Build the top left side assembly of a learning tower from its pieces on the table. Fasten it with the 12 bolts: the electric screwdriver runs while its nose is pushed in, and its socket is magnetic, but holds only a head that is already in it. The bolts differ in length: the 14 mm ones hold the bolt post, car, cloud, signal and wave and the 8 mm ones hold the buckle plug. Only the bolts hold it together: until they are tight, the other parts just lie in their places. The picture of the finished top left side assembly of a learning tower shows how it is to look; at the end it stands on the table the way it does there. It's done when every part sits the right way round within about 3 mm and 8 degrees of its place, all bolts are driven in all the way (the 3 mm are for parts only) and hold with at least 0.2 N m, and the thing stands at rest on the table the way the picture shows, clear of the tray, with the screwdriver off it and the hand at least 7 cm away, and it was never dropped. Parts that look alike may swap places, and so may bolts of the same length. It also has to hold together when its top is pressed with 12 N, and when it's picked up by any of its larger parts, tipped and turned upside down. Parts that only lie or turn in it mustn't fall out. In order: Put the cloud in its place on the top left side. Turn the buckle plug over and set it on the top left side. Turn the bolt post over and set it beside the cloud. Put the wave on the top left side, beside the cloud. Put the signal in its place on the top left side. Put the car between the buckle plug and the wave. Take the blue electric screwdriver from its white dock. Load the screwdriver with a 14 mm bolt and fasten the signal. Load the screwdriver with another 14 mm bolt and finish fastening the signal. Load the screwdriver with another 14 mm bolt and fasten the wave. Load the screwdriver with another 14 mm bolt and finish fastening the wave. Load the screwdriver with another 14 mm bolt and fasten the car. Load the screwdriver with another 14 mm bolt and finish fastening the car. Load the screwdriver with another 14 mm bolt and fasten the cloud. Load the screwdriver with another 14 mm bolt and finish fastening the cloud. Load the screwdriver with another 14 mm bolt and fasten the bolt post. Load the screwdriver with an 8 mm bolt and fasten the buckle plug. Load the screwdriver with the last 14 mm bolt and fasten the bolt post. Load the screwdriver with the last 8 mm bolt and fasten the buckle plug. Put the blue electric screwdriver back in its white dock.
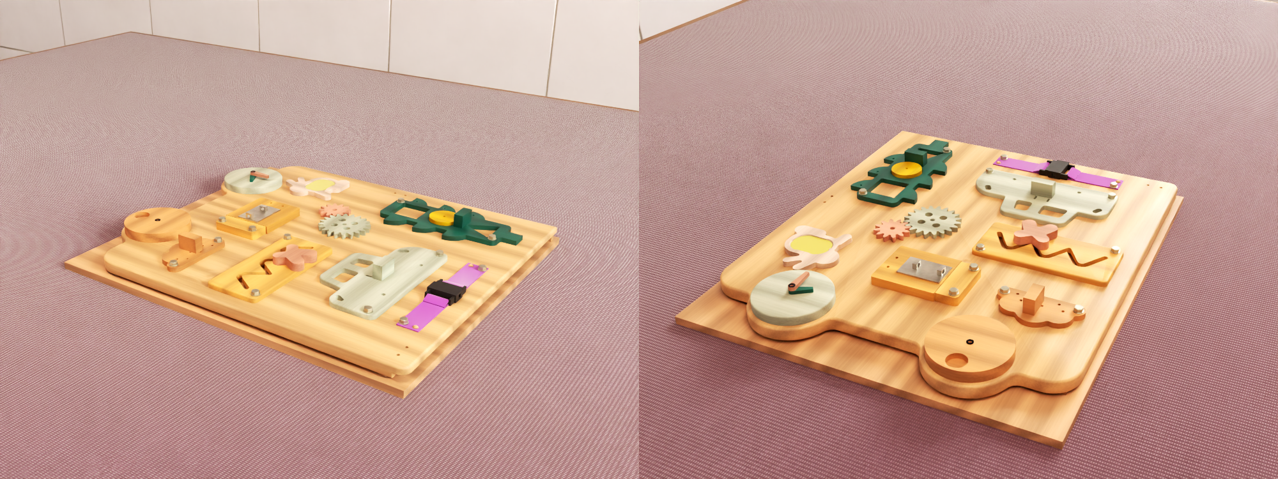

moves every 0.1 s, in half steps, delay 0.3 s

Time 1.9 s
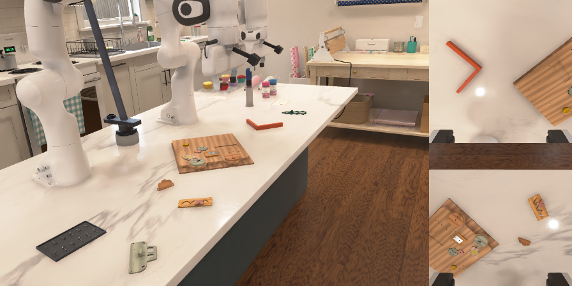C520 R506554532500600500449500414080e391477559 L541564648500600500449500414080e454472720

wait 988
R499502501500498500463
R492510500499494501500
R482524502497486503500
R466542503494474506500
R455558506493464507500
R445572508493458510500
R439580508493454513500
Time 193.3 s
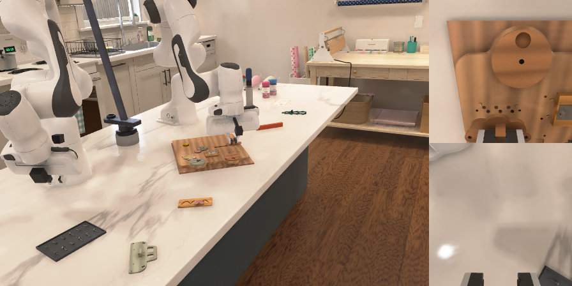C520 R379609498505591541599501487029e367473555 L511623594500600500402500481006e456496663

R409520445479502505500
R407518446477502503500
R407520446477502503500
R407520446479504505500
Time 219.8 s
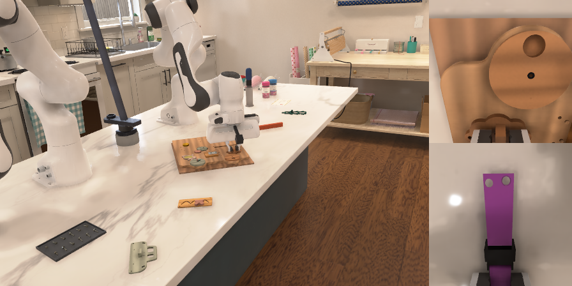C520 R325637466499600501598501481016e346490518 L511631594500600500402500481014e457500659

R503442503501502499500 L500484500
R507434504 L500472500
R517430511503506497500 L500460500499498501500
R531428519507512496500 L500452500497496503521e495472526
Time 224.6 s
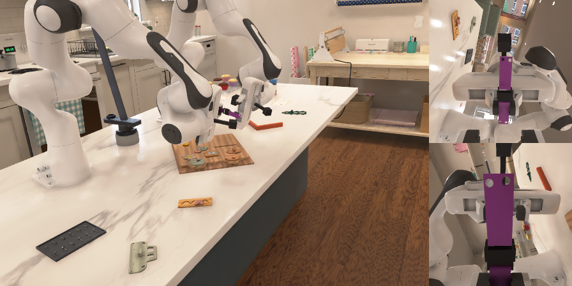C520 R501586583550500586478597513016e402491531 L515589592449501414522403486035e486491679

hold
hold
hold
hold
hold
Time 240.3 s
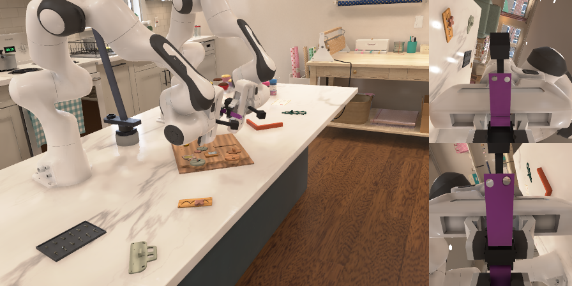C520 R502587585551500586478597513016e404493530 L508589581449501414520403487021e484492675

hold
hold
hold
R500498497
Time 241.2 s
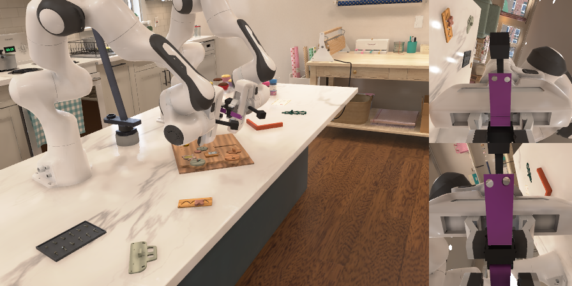C520 R502587584551500586478597513030e404492530 L508589581449501414520403487021e484492675

R457504436496500501500 L505510538517500497500
R448506433493500504500 L496518547528498494500
R438512429487500507496 L482526555539498491500
R431516430480498509500 L475534560549498487500
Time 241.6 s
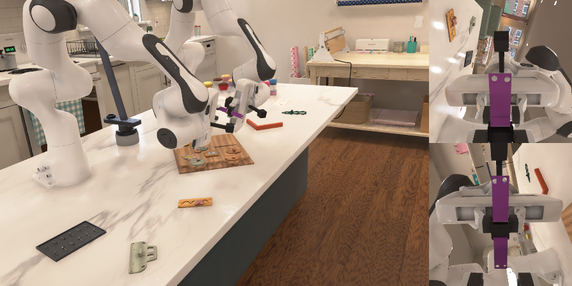C520 R497587576551501586478597513030e400490529 L509589584449503414520403485021e484491677

R427518429478498509500 L473538563555496486500
R425518430478498509500 L471536564556494485500
R424520432478498512500 L470536566558492484500
R424520432478498512500 L468536564556490482500
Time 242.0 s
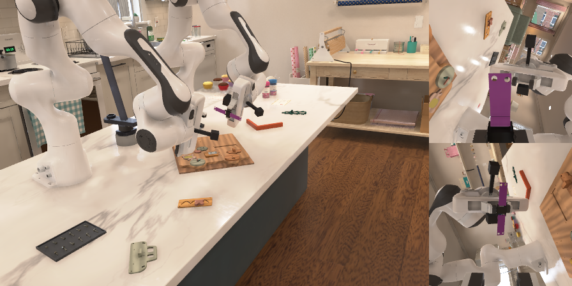C520 R484590561551511585473596504028e392485533 L507595596452529417515410460021e478484685

R425520430476498510500 L470538566555490481500
R425520430476498510500 L474538567555488481500
R424520432475496512500 L474538567555488481500
R423520430476496513500 L473538565553486479500
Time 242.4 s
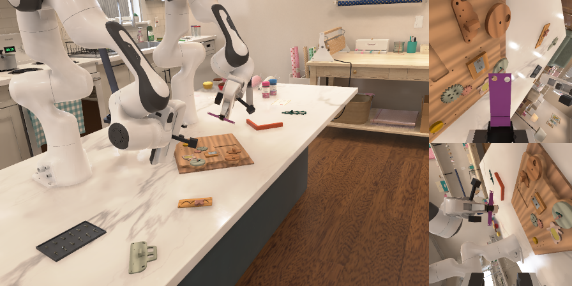C520 R468594546550528582466593488028e385480539 L501602610462565434510432428021e469478694

R430518437479498510500 L475532560546488478500
R443516450483498509500 L480526550539490480500
R453512457483498509500 L482522541534490483500
R450512451483498509500 L482524538529490484500
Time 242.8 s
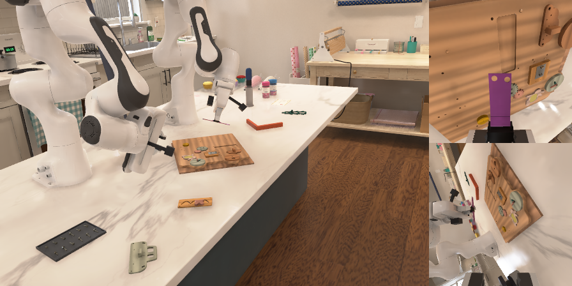C520 R452598532546546576459587472028e380477543 L495610625477590462511464408021e464476698

R440516442480498509500 L482528541529492484500
R430520435479498510500 L485532538527492484500
R427520432478498512500 L489532526518494490500e494508472
R424520432476496513500 L495528514508498494500
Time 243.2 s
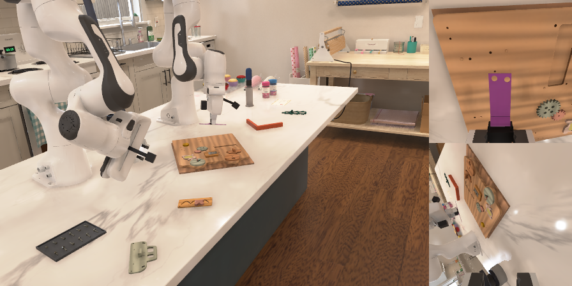C520 R440601521542558570455580461028e377476545 L492615634491599486515487402021e462475699

R423520430476496513500 L497520506
R424518429478498512500 L499512501500500500500
R424518429478498512500 L500506500
R424518429476496513500
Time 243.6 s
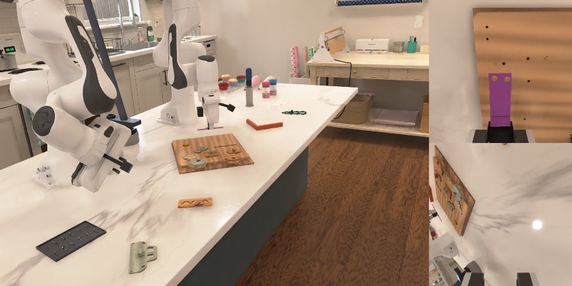C520 R424605507536571560450569449028e374475545 L489622640500600500519500402021e462477694

R424520429476496513500
R424520429476498513500
R424520429476498513500
R424520429476498513500
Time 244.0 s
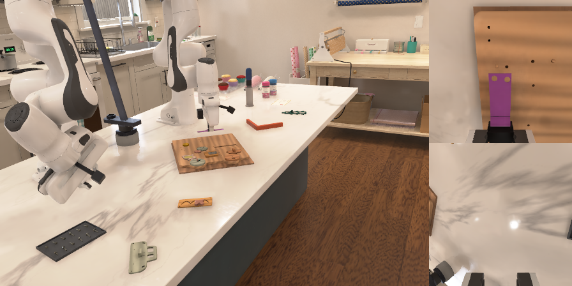C520 R408608492529583548446556437028e371476543 L489624640500600500519500402021e462478691

R424520429476496513500
R424518429476498513500e480510472
R423520430476498513500
R424520429476498513500
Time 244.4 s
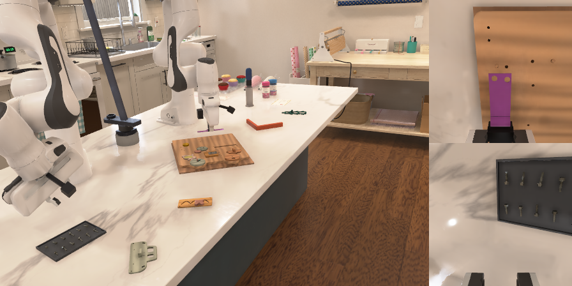C520 R392613477521592534442539428028e368477538 L489624640500600500519500402021e462478691

R425520428476496513500
R425518430479498513500
R428520436479498513500
R440520444480498512500
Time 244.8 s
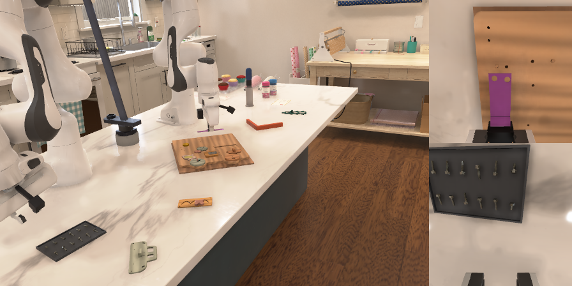C520 R375616462511598518441522422028e364480531 L489624640500600500519500402021e462478691

R457522458485498507500
R473520471490498504500
R487518487
R497510494
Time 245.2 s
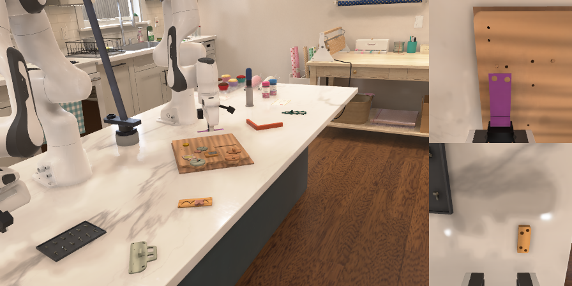C520 R360621449503600504442505419028e361484524 L489624640500600500519500402021e462478691

R501504499499500501500
hold
hold
hold
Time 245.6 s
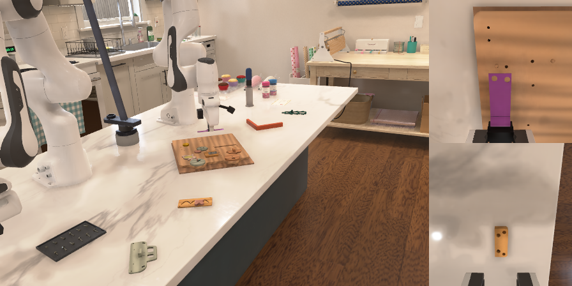C520 R356624445501600501442501418028e360486520 L489624640500600500519500402021e462478691

R500500500
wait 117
R500502500
R500506500 L499506499
R500512500 L499514499
R500522500 L499522501501500499500
R500530500 L499526501
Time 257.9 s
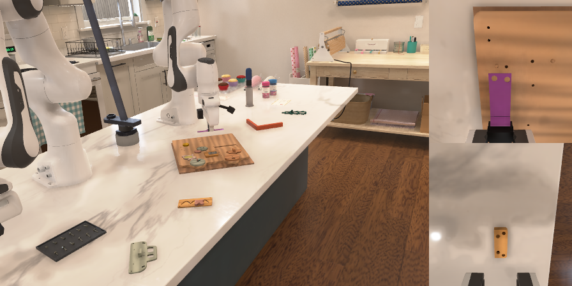C520 R357624445500600500442500418028e361486520 L489624640500600500519500402021e462478691

R500536500 L500524500
R500536500 L500518500
R500530500 L500512500
R500522500 L500508500
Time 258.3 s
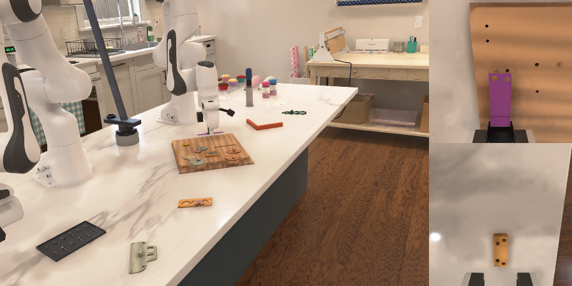C520 R357628445500600500442500418028e361489516 L489628640500600500519500402021e462480686

R500516500 L500506500
R500512500 L500504500
L499504499
hold
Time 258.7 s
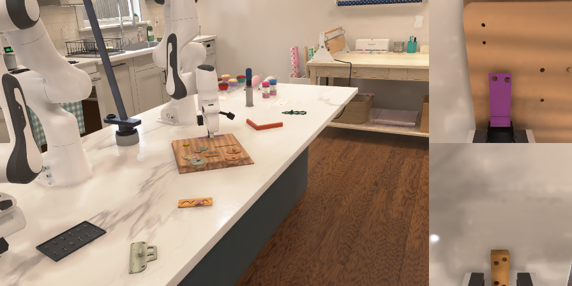C520 R357635445500600500442500418028e360493512 L489631640500600500519500402021e463482682

R500500500
hold
hold
hold
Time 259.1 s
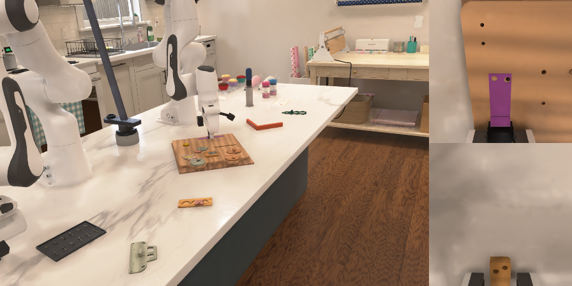C520 R357636445500600500442500418028e360494511 L489632640501600500519500402021e463482681

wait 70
R500500500500500500480
L500500500
hold
hold
L500500500500500500508
hold
hold
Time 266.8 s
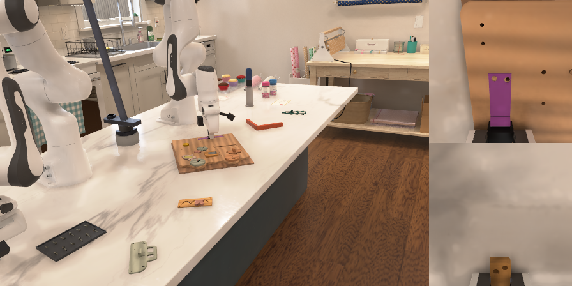C520 R357636445500600500442500418016e360494511 L489632640501600500519500402021e463482681

hold
R499498501
R499490501
R500476500 L500498500
R500458500 L500494500
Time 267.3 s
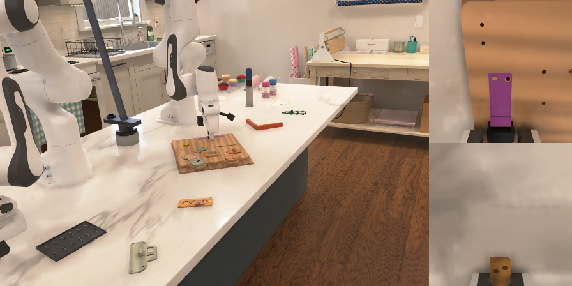C520 R357636445500600500442500418015e360494511 L489632640501600500519500402029e463482681

R503444503 L500488500
R511442511504498499500 L499480499
R526448522507496496500 L501470499
R543460539513494493500 L501456496497500500500
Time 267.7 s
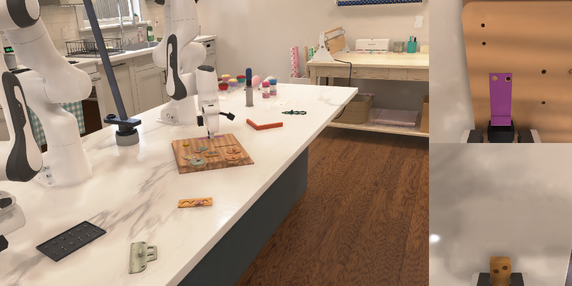C520 R356632445500600500442500418015e360491514 L489631640501600500519500402029e463482682

R560470556515490490500 L506448491492500506524
R572478567520488488500 L510446481483498512500
R570482568520488488500 L515452473476498516500
R562488560517488488500 L515464470472498517500
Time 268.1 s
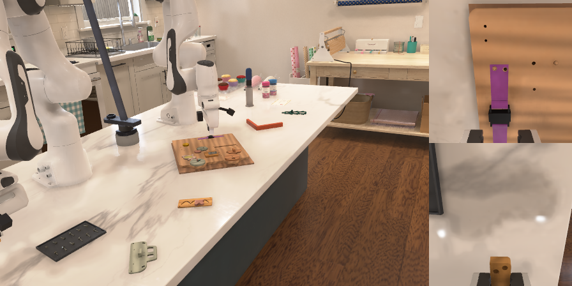C520 R362621450503600504444505417015e362483524 L489625640501600500519499402029e461478690

R553490552514490488500 L517474469472498517500
R552488550514492488500 L518478467471498519500
R563486558517490486500 L522474460464498523500
R575484570518488484500 L528468454457498528500
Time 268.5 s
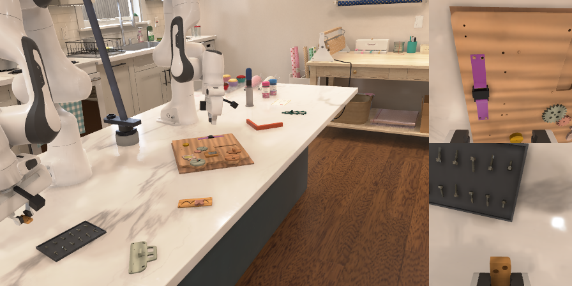C520 R376617463510598517453520414015e365479532 L492615635490598483521485403053e462475700

R580482575520486483500 L529464450454498530500
R578482575520486483500 L529464450454498530500
R579482574521488481500 L529464450454498530500
R579482574519488480500 L530462451452498532500
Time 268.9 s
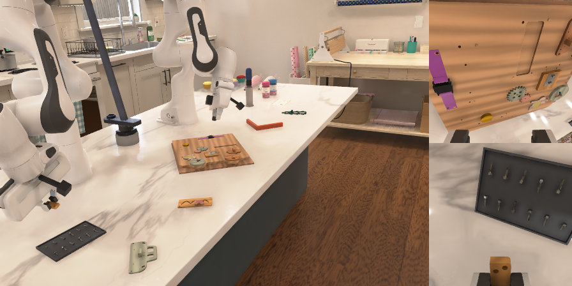C520 R389614476518594529462534414015e367477538 L496609627475587458526464410053e464475701

R579482574518488481500 L532462453452500532500
R579480574518490481500 L530462454452500532500
R579480574518490479500 L530460454452498532500e536528449
R580482572518490479500 L530462457454498530500
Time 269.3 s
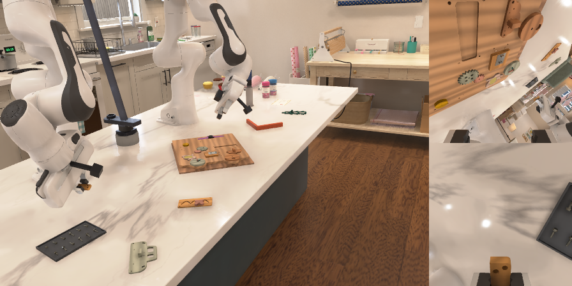C520 R406610492526586544475550417015e371475544 L502601615460561431537442427053e469477698

R579482574518490479500 L523466459457500528500
R579482574518490479500 L516472463465500525500
R579482574518492476500 L505482466476502519500
R577482572518492476500 L497492472486502512500
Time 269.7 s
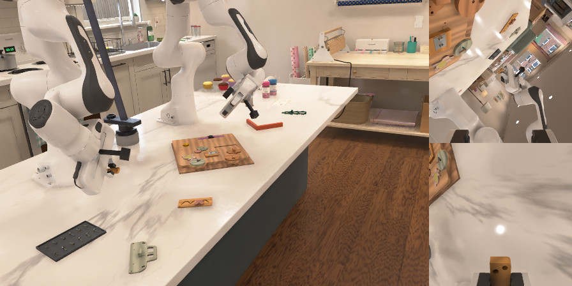C520 R423606508533576556490562422015e374474548 L509592605451524416551430450053e477482688

R579482574517492477500 L494498480
R579482574517494477500 L493500487
R578480575517494477500
R576480574515494476500
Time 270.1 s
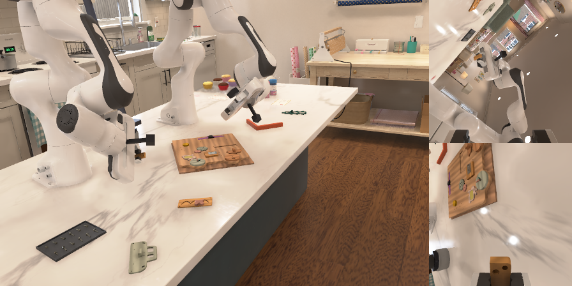C520 R439602524540562567506572430015e377475549 L510588598449501414560429463053e482488681

R577480572515494476500e519510477
R579480571515496476500 L500500500
R579480571515498476500
R577482572515496476500
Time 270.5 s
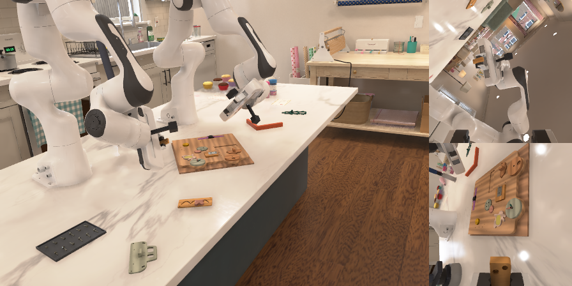C520 R456598540545547576522577440015e381476547 L510588596449501414561429463053e482488680

R579482574515496476500
R579482574515498476500
R579482574515500476500
R579484571515500476500
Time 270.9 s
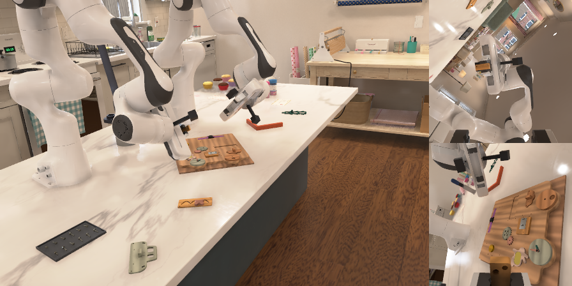C520 R473594555548531582537578449015e386479541 L510588596449501414561429463053e482488680

R575484570515500479500e543542458
R567486565514500480500
R553488554510502484500
R539494540506502491500
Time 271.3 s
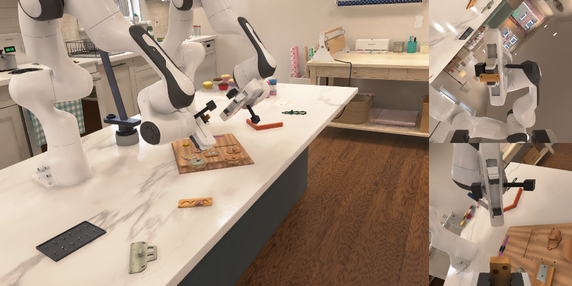C520 R489590571550513586552574458015e395486534 L510588596449501414561429463053e482488680

R523498525503502497500
R512500514
hold
hold
